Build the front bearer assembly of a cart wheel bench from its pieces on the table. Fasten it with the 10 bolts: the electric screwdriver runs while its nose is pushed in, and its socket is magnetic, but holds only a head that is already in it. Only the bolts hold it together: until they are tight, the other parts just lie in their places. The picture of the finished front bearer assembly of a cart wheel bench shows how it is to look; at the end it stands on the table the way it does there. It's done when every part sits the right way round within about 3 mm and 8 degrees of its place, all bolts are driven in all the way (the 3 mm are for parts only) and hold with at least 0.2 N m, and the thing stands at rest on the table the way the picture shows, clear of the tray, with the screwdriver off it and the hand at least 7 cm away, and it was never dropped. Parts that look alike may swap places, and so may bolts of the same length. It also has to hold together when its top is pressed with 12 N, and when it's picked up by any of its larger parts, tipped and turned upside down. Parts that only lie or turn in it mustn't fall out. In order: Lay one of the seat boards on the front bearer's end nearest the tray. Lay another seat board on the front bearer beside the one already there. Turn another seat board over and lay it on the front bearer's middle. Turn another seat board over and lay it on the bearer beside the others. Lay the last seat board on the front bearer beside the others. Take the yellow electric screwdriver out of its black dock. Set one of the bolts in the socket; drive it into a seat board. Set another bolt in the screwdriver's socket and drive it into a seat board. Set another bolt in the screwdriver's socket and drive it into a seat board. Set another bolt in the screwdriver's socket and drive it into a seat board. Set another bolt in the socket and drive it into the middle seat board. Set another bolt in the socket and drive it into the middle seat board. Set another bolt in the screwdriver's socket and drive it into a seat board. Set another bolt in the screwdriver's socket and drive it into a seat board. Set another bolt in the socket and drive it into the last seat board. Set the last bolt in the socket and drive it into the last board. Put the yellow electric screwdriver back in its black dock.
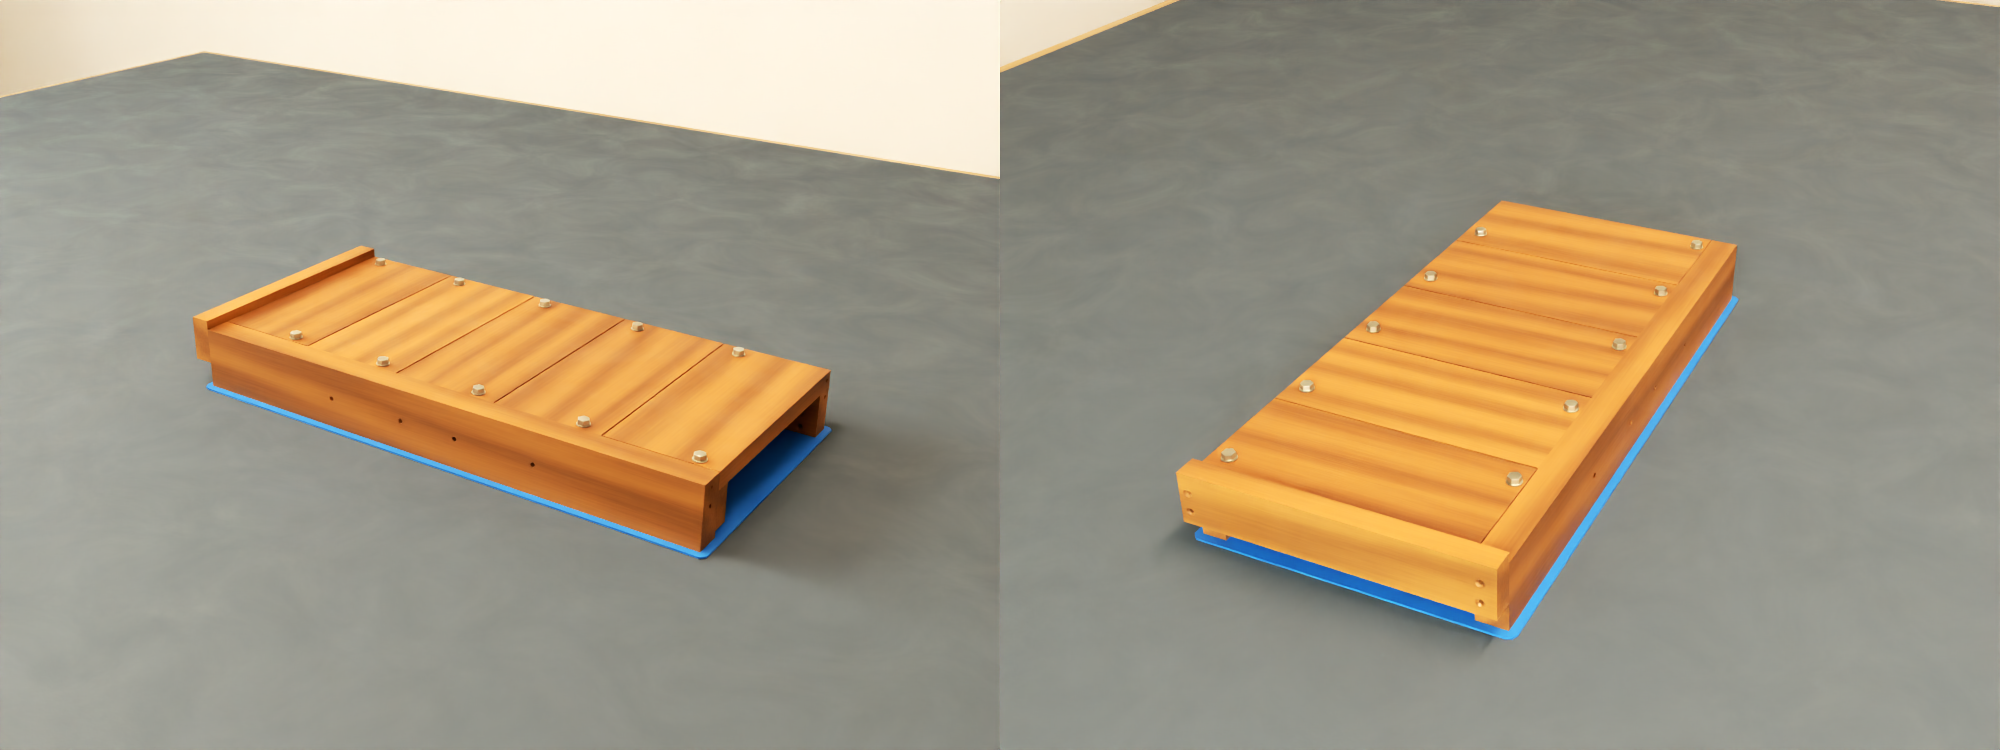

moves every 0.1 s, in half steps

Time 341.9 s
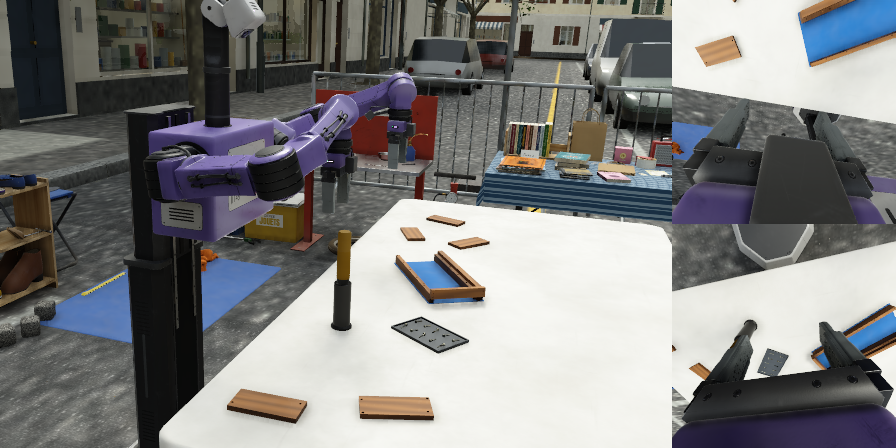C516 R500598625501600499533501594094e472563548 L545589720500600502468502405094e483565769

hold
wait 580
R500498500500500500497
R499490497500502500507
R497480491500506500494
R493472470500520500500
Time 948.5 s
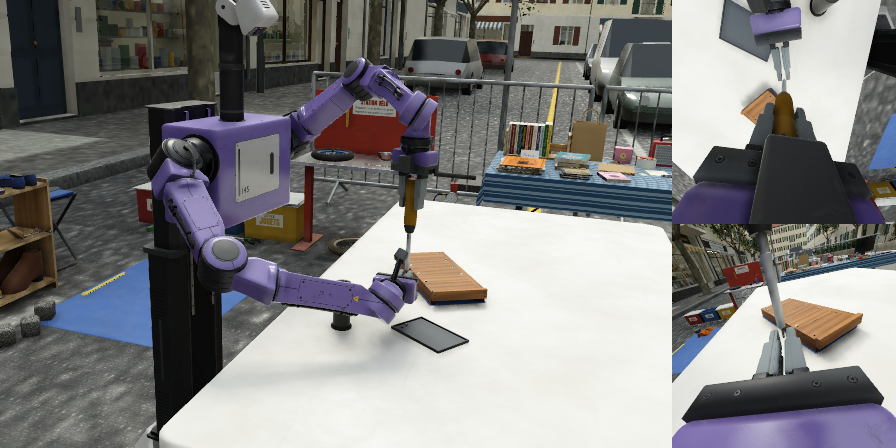C516 R544636613532508594595501468010e444612556 L544593614501600500421501561030e515527692

R488502467491498508500 L517474512
R488504460479498518500 L541478524
R490508461468498527500 L562488535
R491512463455500536500 L584500546
R494516468444500543500 L595508557
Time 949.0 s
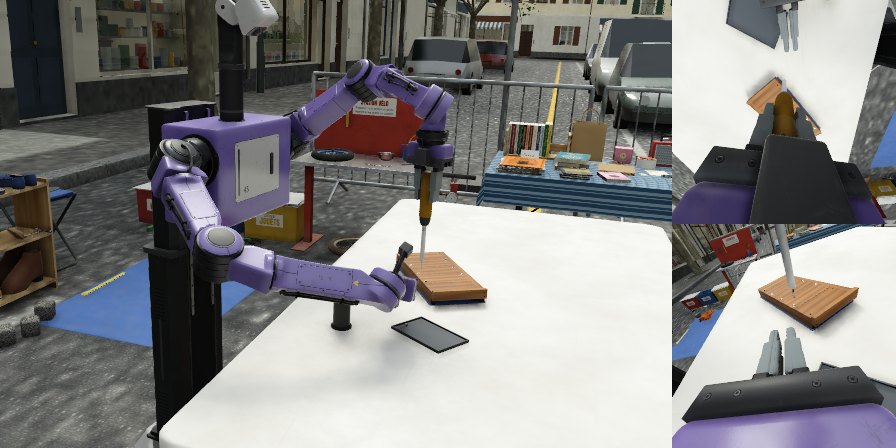C516 R541637605528532590594511467010e443604551 L555590620501600500421501561030e518528695

R495516471438502547500 L604516562
R497516470434504548500 L609518565
R495514469432508547500 L607520565
R494512467431510545500 L603518563
R495510465431512543500 L593520556
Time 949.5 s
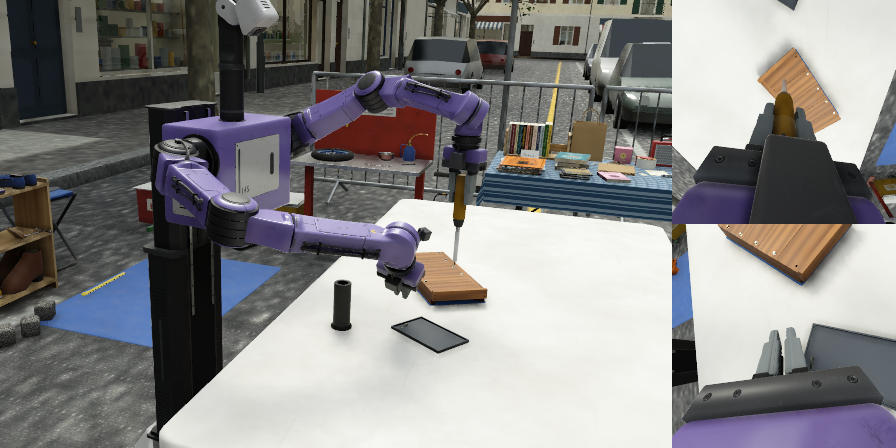C516 R540641598513577562586523454010e451586548 L578594634501600500421501561030e524536699

R495508463430512540500 L580524545
R496506461429514538500 L559532532
R494504460427516535500 L539534521
R494502460428518533500 L520530511
R494502462429518531500 L507522504
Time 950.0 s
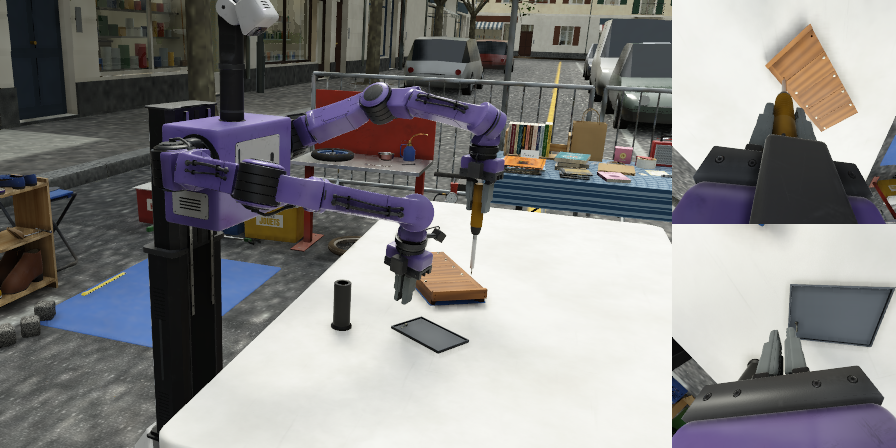C516 R540642590493599515573515434010e463570557 L589601639501600500421501561030e528543698

R495508465435516525500 L500512500e504510506
R495516471445512520500
R496530480462508513500
R497538491477504507500 L498498499
R497538497488502504500
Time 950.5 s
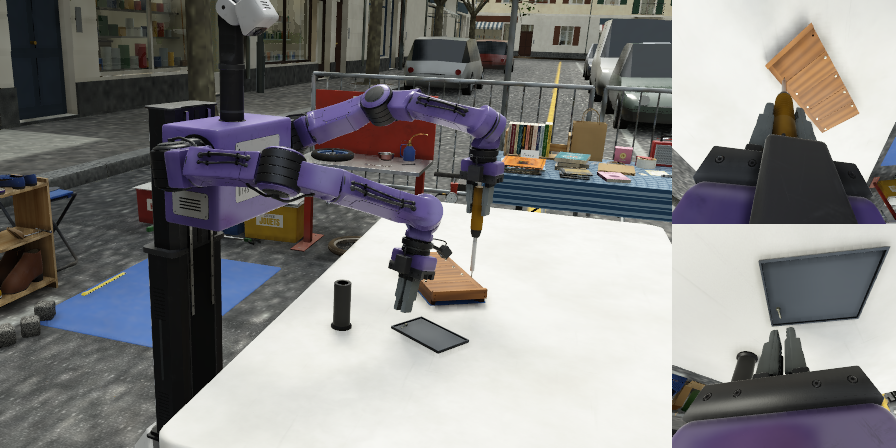C516 R539646585482597484567500426010e472567570 L589602639501600500421501561030e529544698

R497530501
R497518501
hold
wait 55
R500500500
R500504500 L500500500
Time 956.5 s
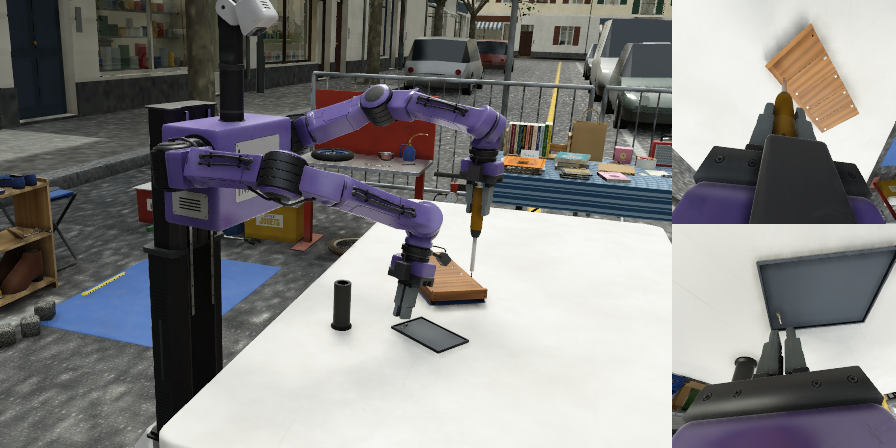C516 R539650585481597483567500426010e473569571 L589602639501600500421501561030e529544698

R501510503500498500500 L502504501
R501518503 L501508503
R501522503 L501512503
R501524503500498500500 L501514503
R501522503 L499514502
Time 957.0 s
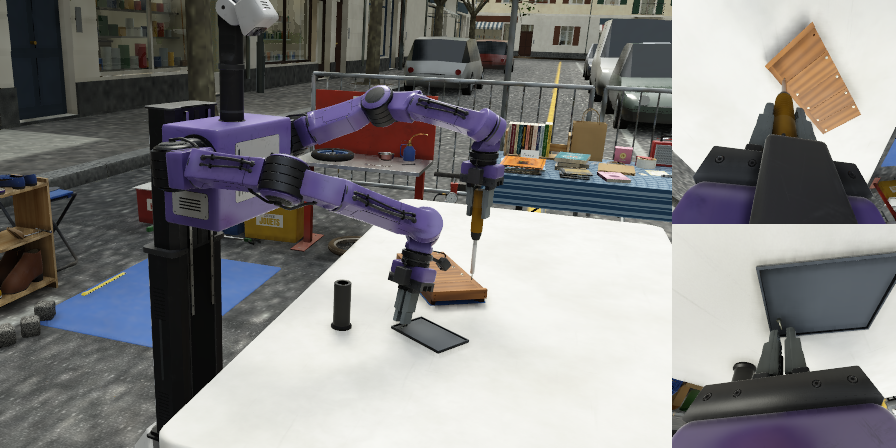C516 R539653585481597482568500426010e474571572 L589605640501600500421501561030e529545699

R500518500501498498500 L499510502
R500512500501498498497 L498508499
R499506497 L498506499
R500504500500500500500 L498504499
L499502502
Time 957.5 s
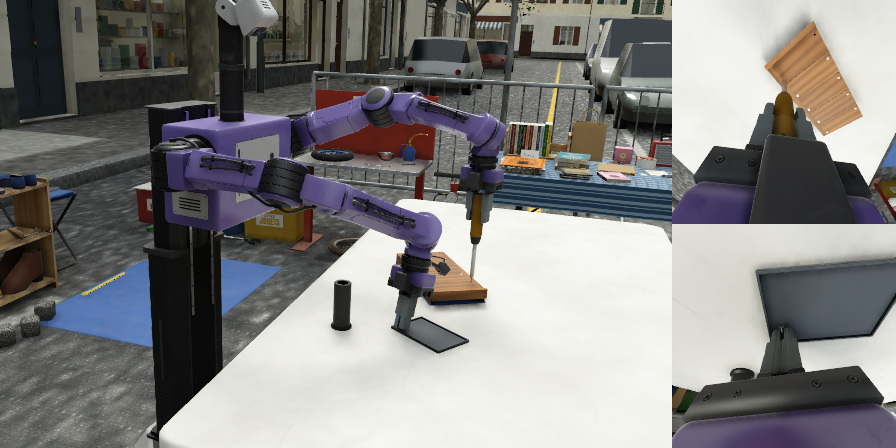C516 R539656585482597482569500427003e474573573 L589607640501600500421501561030e529546699

L499500502
R501500503 L499500502
R503500505501500498500
R504502508504500495500
R506504508509500490500
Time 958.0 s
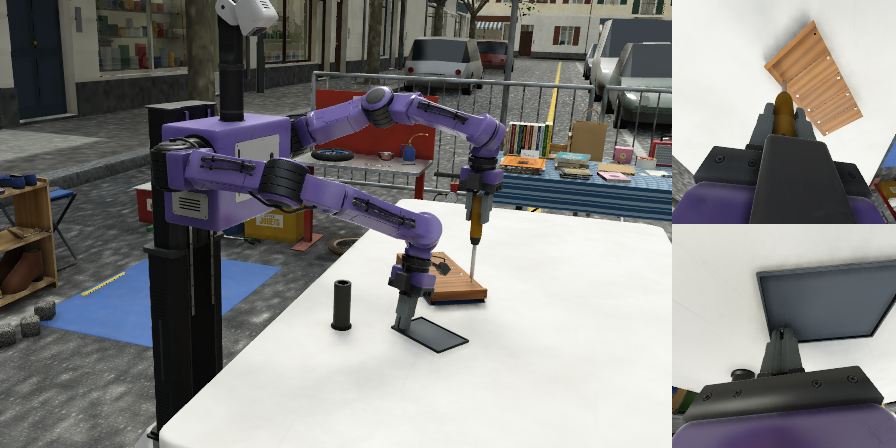C516 R540656586482597483568500427003e474573573 L589607640501600500421501561030e530546699

R504506508515500486500
R502506507519500481500
R501508504519500481500
R499508502516500484500e473500462
R500506500509500490500 Le500500500
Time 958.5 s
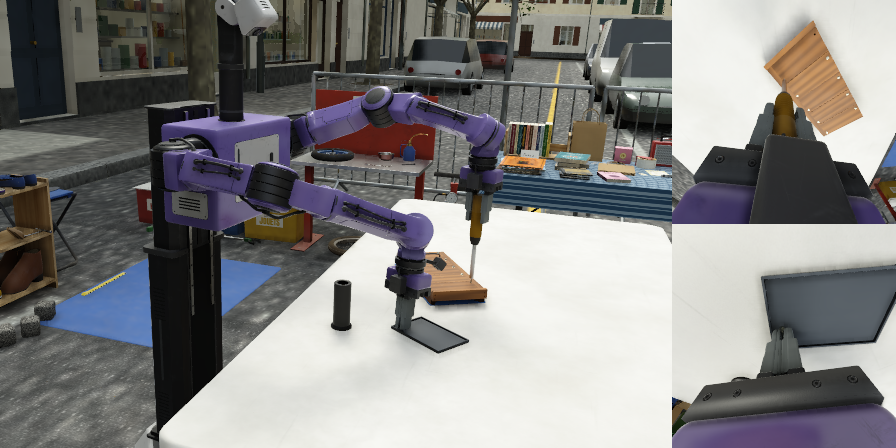C516 R540657587494600495568500427003e468573564 L589607640501600500421501561030e530545699

Re493498489
hold
R500504500500500500500
hold
R500504500500500500495
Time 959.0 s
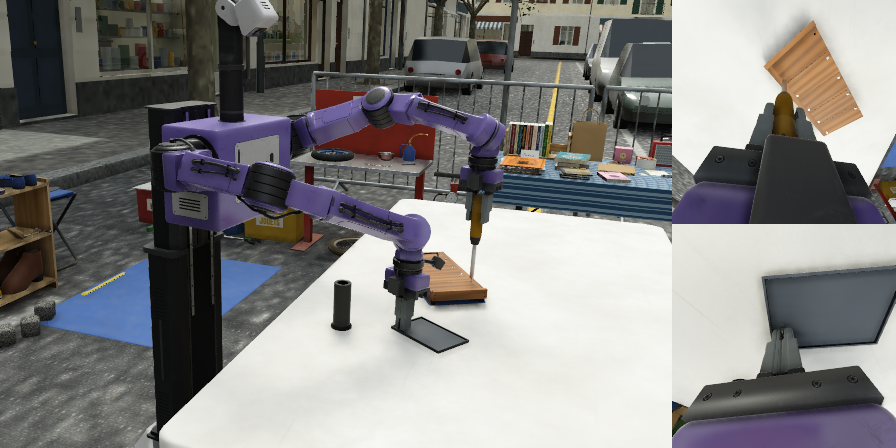C516 R540657587497600497569500427003e467573563 L589607640501600500421501561030e530546699

hold
hold
hold
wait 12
R501502498
R500496500 L500500500
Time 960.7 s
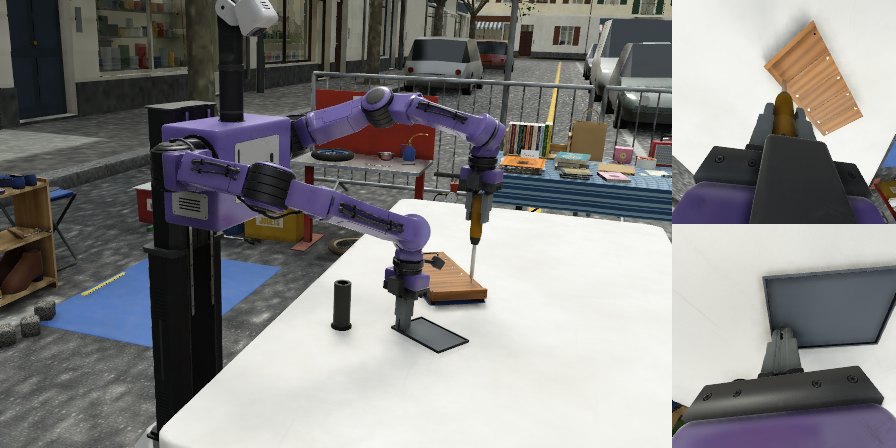C516 R540657587497600497569500427002e467573563 L589607640501600500421501561030e530546699

R500484500 L500504500
R500466500500500500500 L498508499
R499450502505498497500 L498510499
R499446510515496494500 L498510499
R502452520527492490500 L498512499
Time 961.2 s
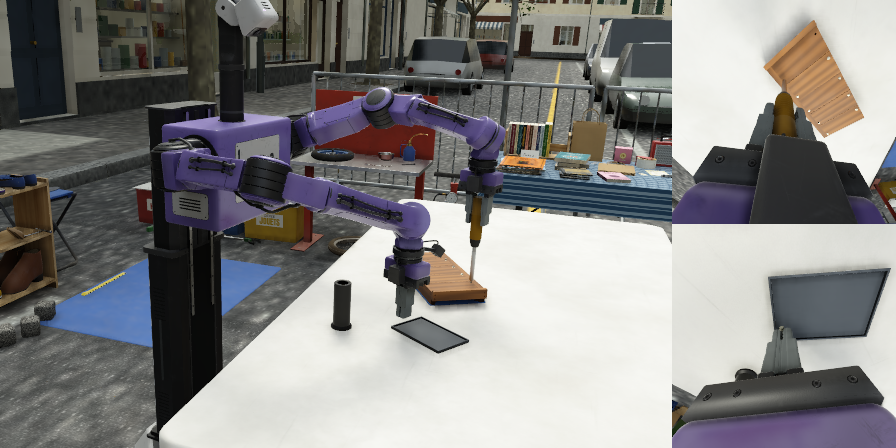C516 R540649588499600501570502428002e466569561 L589609640501600500421501561030e530546699

R505464531544486483500 L498512499
R507476542558482477500 L500514500
R509482549566480471500
R510484552572478467500
R510484552571480462500 L500510500
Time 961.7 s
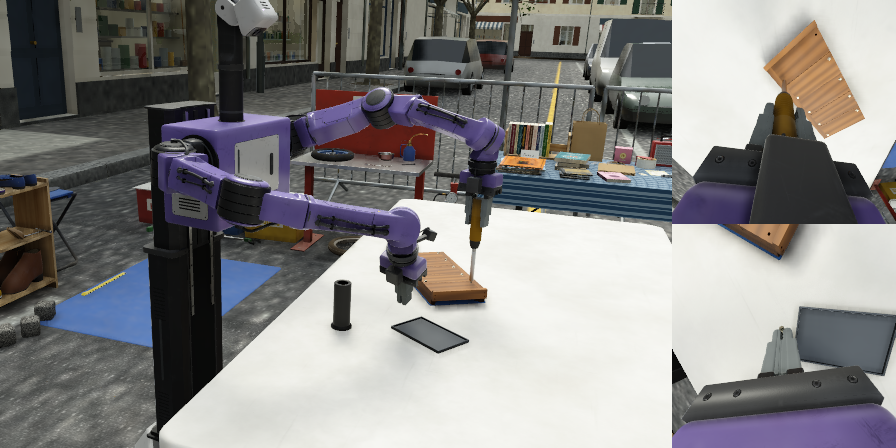C516 R542644597513589544581516443002e456577551 L589610640502600500421501561030e530547699

R510482552573482459500
R511480550571484456500
R510478547572486454500 L502510501
R508478545570488454500
R508478540568490453500 L502510501
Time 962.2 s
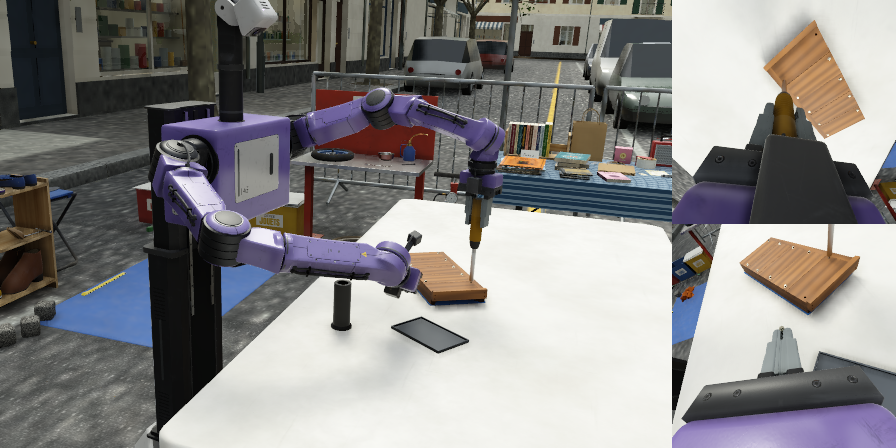C516 R543640608527549583592513462002e447596549 L589610640501600500421501561030e530547699

R506478538566492454500 L502512501
R506478533558496458500
R504484527544498468500
R505490518530500478500
R503496509518500489500 L499510502
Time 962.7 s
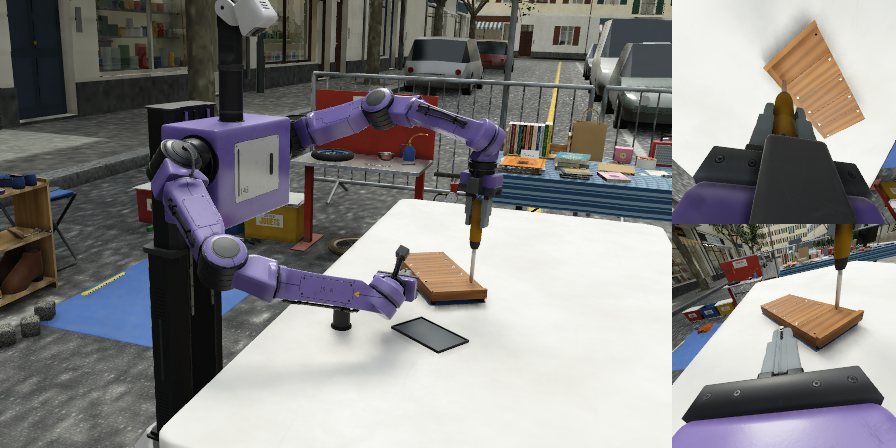C516 R544636614532510594595502468002e445611555 L589610640501600500421501561030e530547699

R503498505
R502500501503500499500 L500510500
hold
hold
hold
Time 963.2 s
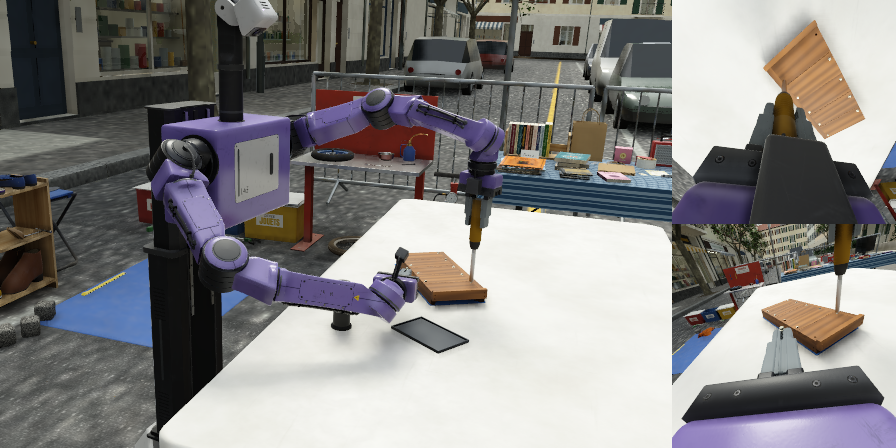C516 R544635615532508594595501468002e445612556 L589610640502600500421501561030e530547699

hold
L500512500
hold
hold
R502502501
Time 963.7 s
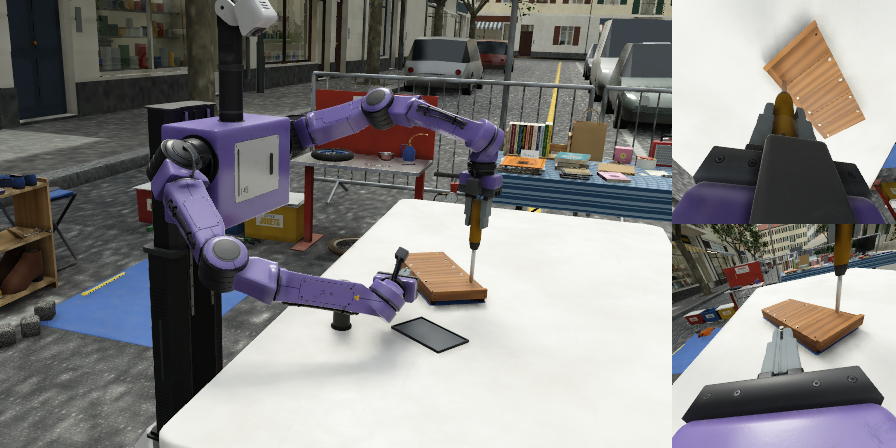C516 R544635615532508594595501468002e445612556 L589611640502600500421501561030e530547699

L502510501
hold
L502512501
hold
hold
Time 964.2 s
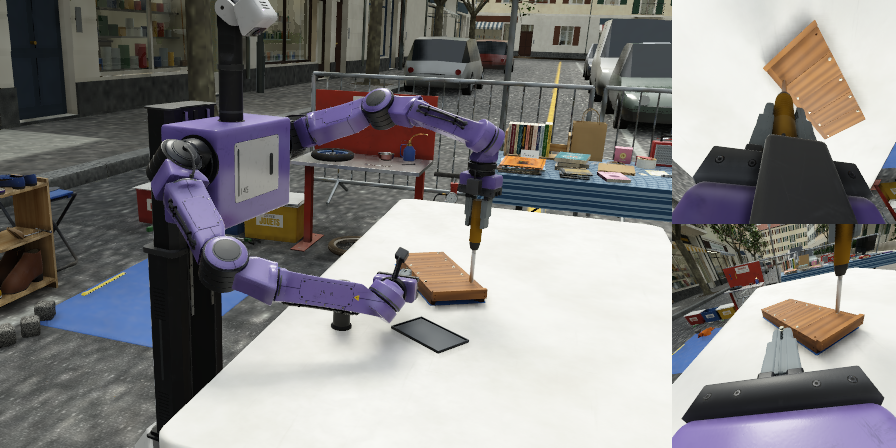C516 R544636615532508594595501468002e445612557 L589611640502600500421501561030e530547699

hold
L500512500
hold
hold
hold
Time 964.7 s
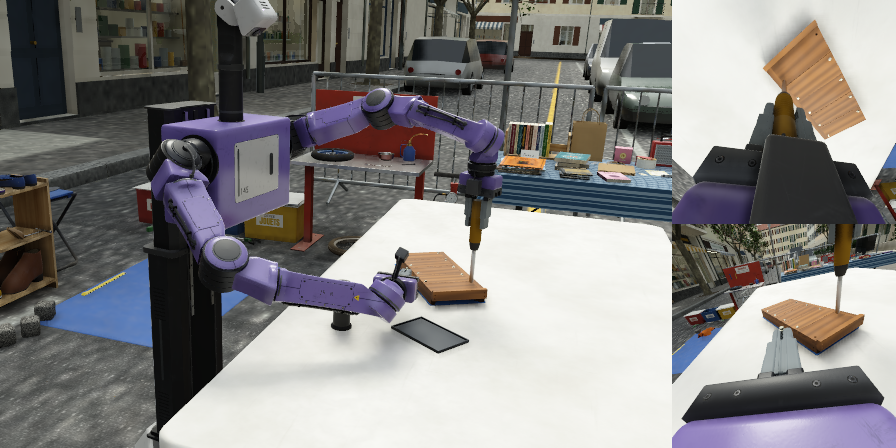C516 R544636615532508594595501468002e445612557 L589611640502600500421501561030e530547699

hold
hold
L502512501
hold
hold
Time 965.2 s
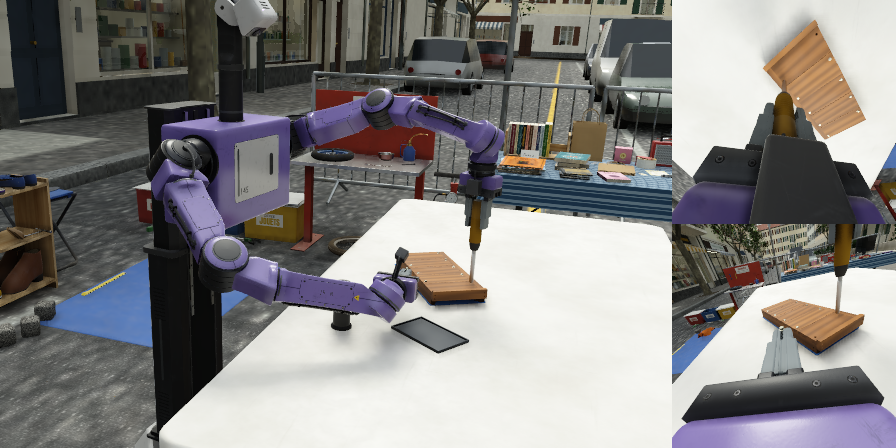C516 R544636615532508594595501468002e445612557 L589611640502600500421501561030e530547699

L500512500
hold
hold
hold
hold
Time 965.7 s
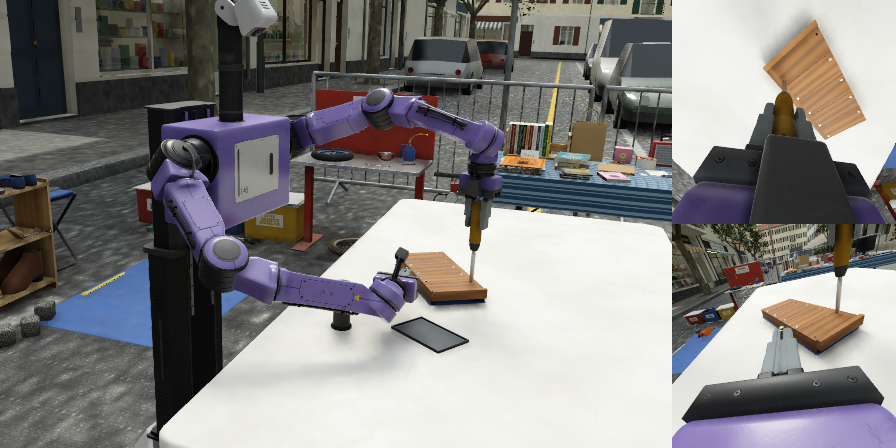C516 R544636615532508594595501468002e445612557 L589611640502600500421501561030e530547699

hold
hold
hold
hold
hold
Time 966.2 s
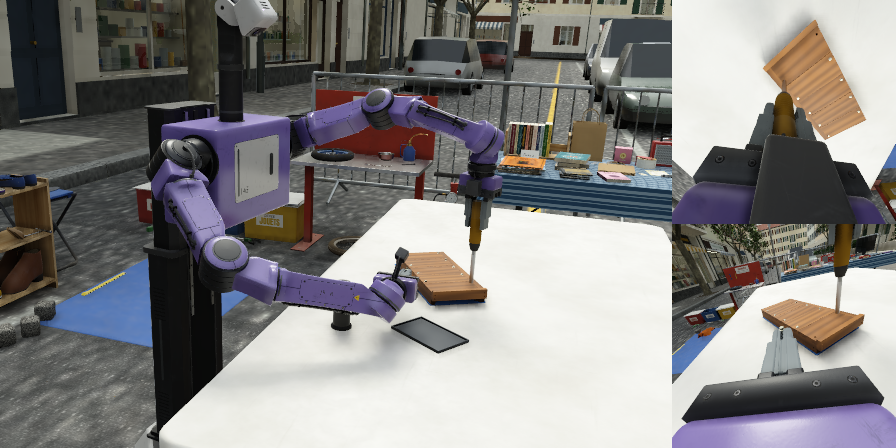C516 R544636615532508594595501468002e445612557 L589611640502600500421501561030e530547699

L500512500
hold
hold
hold
hold
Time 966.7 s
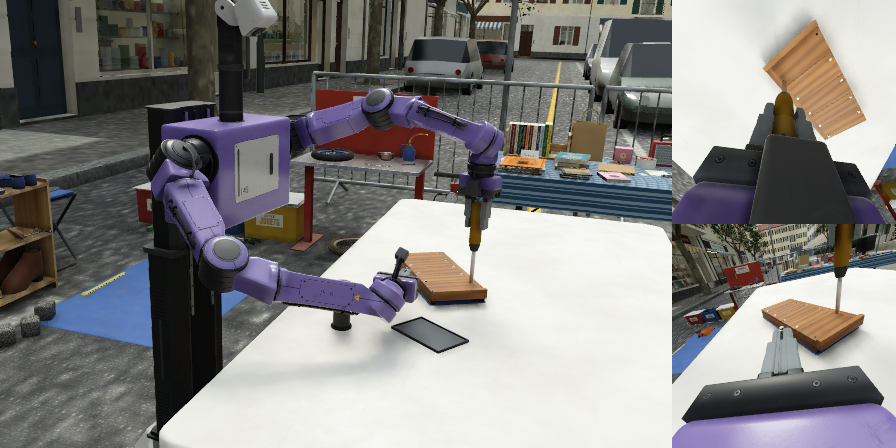C516 R544636615532508594595501468002e445612557 L589612640502600500421501561030e530547699

hold
hold
hold
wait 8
L500508500
L500504500
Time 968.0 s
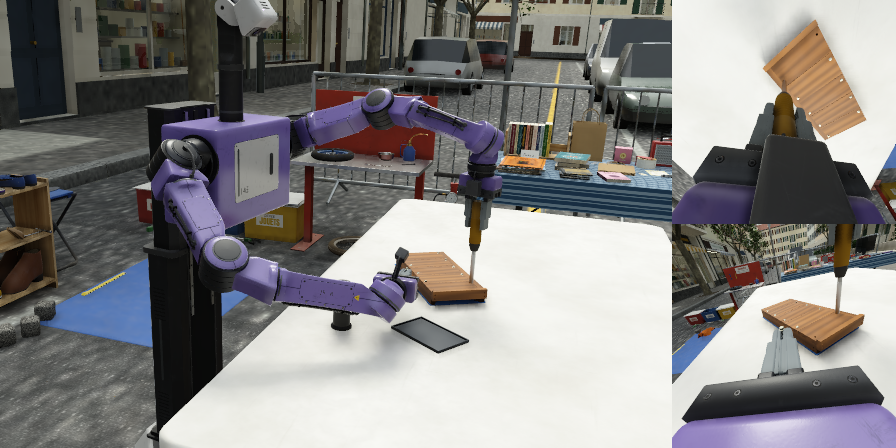C516 R544636615532508594595501468002e445612557 L589612640502600500421501561030e530547699

L500496500
L500488500
R500500500 L500476500
L496460499
L485440493
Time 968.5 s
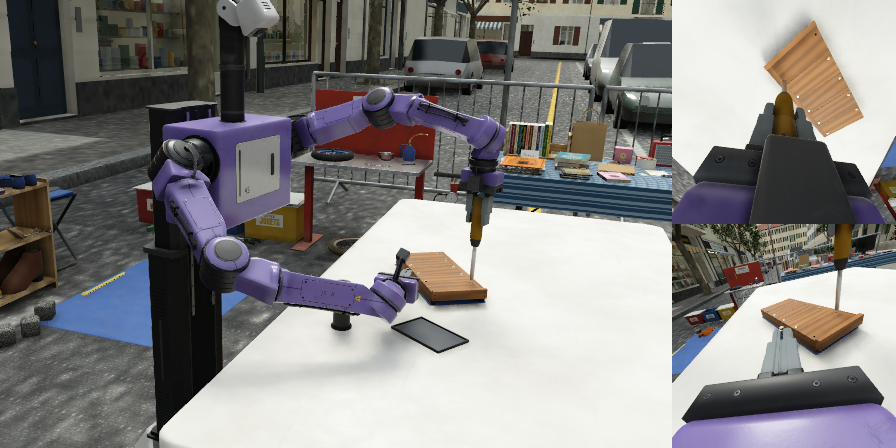C516 R544636615532508594595502468002e445612556 L589607640501600500421501561030e529546699

L471436486
L454440474
L439444461
L423450452
L411452445
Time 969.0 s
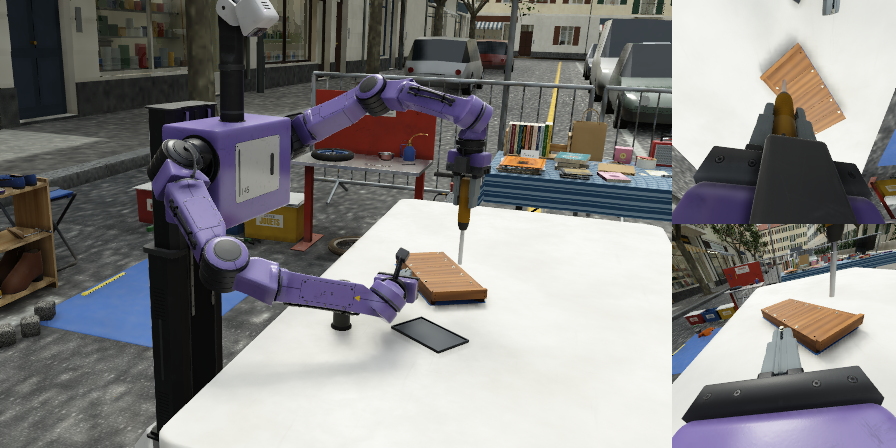C516 R544636615532508594595501468002e445612556 L577595632502600500421501561030e525538698

L403456443e473460491
L402458445
L406460446
L407460449
L414470453
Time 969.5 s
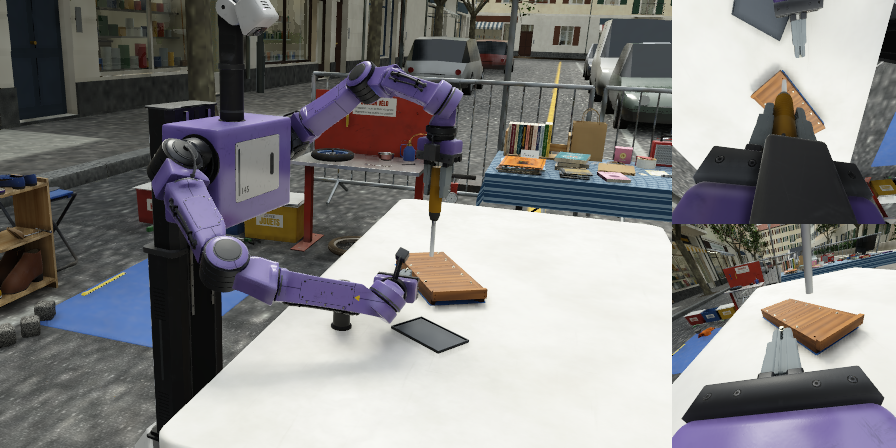C516 R544636615532508594595501468002e445612557 L557587621502600500421501561030e519529696

L419482457
L438498465
L452512474
L470516482
L480514489
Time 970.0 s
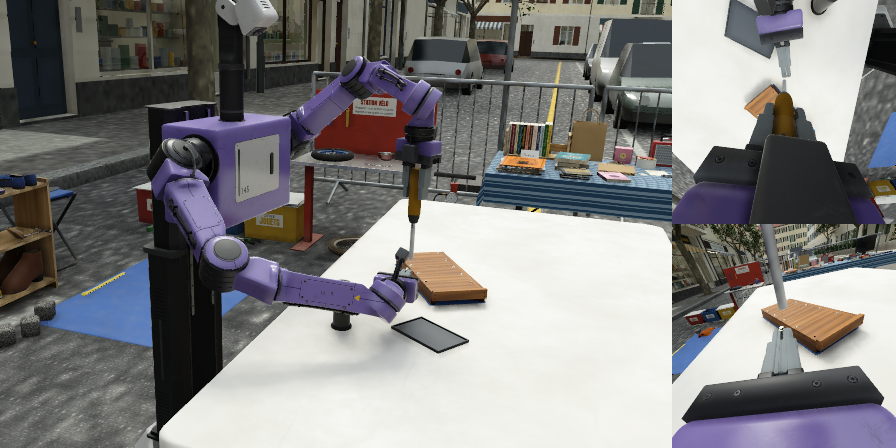C516 R544636615532508594595501468002e445612557 L546588614502600500421501561030e514526692

L489506494
hold
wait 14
L500500500
L497504501
L497510501
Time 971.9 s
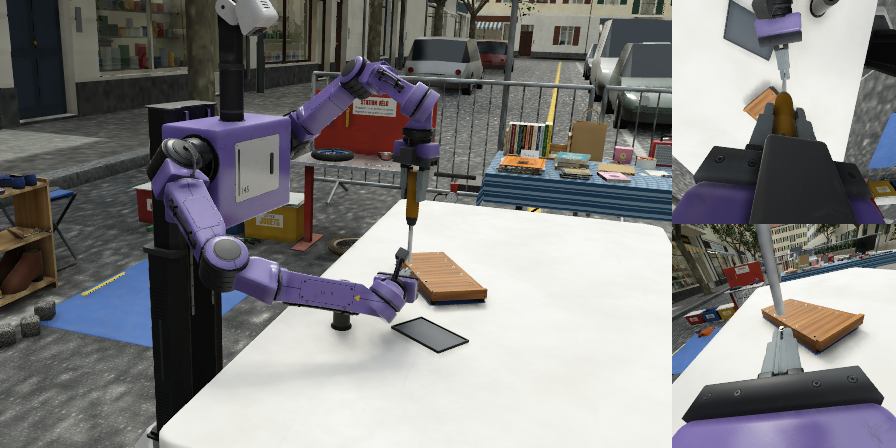C516 R544636615532508594595501468002e445612557 L545589614501600500421501561030e514526692

L497514501
L497516501
L496516501
L496514501
L497512501
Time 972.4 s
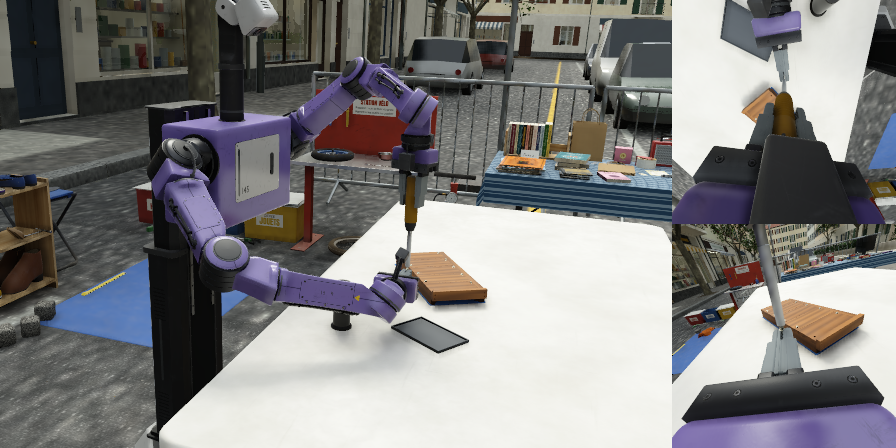C516 R544636615532508594595501468002e445612557 L544592614502600500421501561030e515526692

L497510501
L499510502
L497510501
L498510499
hold
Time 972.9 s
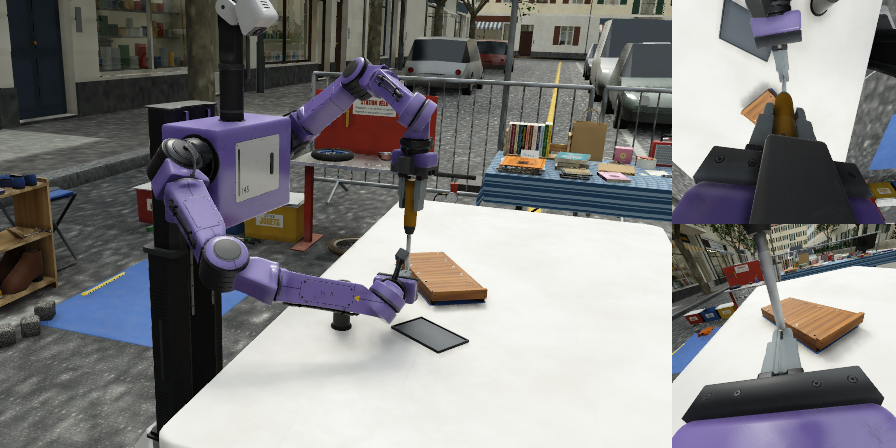C516 R544636615532509594595502468002e445612557 L544594614502600500421501561030e515527692

L500508500
L500506500
L499504502
L499500502
L499496502
